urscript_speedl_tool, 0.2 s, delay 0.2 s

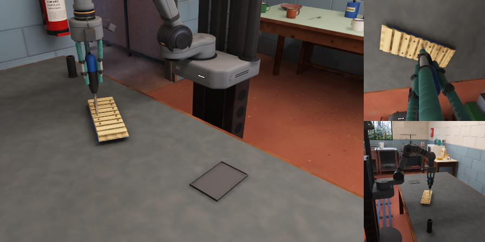R -296 436 1066, 0 100 0, -99 0 12, 34. Base. Camera 612, 1 49 87, 100 -1 0

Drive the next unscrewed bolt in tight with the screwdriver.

speedl(in_tool([0.000, 0.000, 0.000, 0.00, 0.00, 0.00]), a=5)
rq_move(215)
set_base([0.000, 0.000, 0.00])
